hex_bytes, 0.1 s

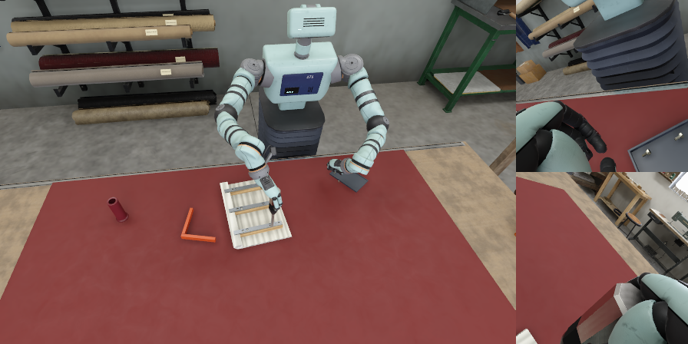R 62 762 545, 13 99 8, 47 1 -88, 26, tips 13 20 104, 18 59 105, 4 59 105. L 355 927 827, 16 96 22, 80 0 -60, 2, tips 15 -29 90, 15 -50 92, 6 -37 62. Base. Camera 981, 1 75 66, 100 -1 0

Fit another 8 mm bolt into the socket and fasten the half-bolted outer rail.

80C7D680A800800800DB9800800800800800800800800800800800800800800800F86800800800800800800800800800800800800
